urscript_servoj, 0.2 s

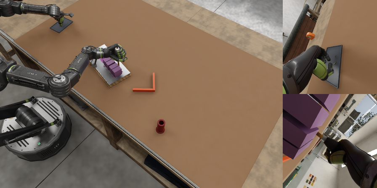R joints 75 68 -92 95 -5 -69 12, 569 -560 914, 18 -98 -9, 98 19 -9, 0, tips 35 63 103, 20 36 70, 5 35 70, -9 31 64, -22 31 61. L joints 78 9 -88 62 41 -99 91, 607 124 780, -11 18 -98, -73 -68 -4, 1, tips 18 -35 106, 18 -58 107, 6 -44 74, -10 -40 66, -21 -39 60. Torso joints 310. Base. Camera -36 -1171 1863, 42 35 -84, 64 -77 0
servoj([1.3139, 1.1853, -1.5970, 1.6616, -0.0878, -1.2124, 0.2049]) # right
rq_move(255) # right
set_thumb([0.035, 0.063, 0.103]) # right
set_index([0.020, 0.036, 0.070]) # right
set_middle([0.005, 0.035, 0.070]) # right
set_ring([-0.009, 0.031, 0.064]) # right
set_little([-0.022, 0.031, 0.061]) # right
servoj([1.3639, 0.1629, -1.5416, 1.0824, 0.7223, -1.7250, 1.5930]) # left
rq_move(253) # left
set_thumb([0.018, -0.035, 0.106]) # left
set_index([0.018, -0.058, 0.107]) # left
set_middle([0.006, -0.044, 0.074]) # left
set_ring([-0.010, -0.040, 0.066]) # left
set_little([-0.021, -0.039, 0.060]) # left
set_torso([0.310])
set_base([0.000, 0.000, 0.0000])

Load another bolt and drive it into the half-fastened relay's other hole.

servoj([1.3052, 1.1801, -1.6032, 1.6508, -0.1011, -1.2091, 0.2114]) # right
set_thumb([0.034, 0.066, 0.102]) # right
set_index([0.020, 0.043, 0.056]) # right
set_middle([0.005, 0.043, 0.058]) # right
set_ring([-0.010, 0.042, 0.055]) # right
set_little([-0.020, 0.041, 0.050]) # right
servoj([1.3640, 0.1602, -1.5419, 1.0781, 0.7223, -1.7240, 1.5913]) # left
rq_move(255) # left
set_thumb([0.018, -0.036, 0.106]) # left
set_index([0.019, -0.058, 0.107]) # left
set_base([0.000, 0.000, -0.0001])
